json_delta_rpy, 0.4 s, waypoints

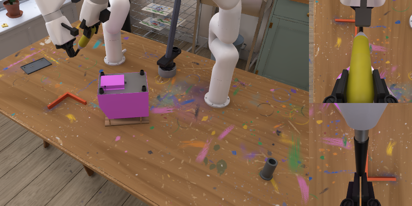R 424 -256 267, 0 39 -92, 100 0 0, 2. L 426 -102 418, -1 -39 -92, -100 -3 2, 33. Camera 1132 648 928, -63 -41 -66, -55 84 1

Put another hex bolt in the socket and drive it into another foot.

{"right": {"position": {"x": 0.3, "y": 0.7, "z": 0.4}, "rotation": {"roll": 0.3, "pitch": 0.1, "yaw": 0.0}, "grip": 0.07}, "left": {"position": {"x": 0.4, "y": -0.3, "z": 0.4}, "rotation": {"roll": 0.1, "pitch": -0.4, "yaw": 0.3}, "grip": 0.00}}
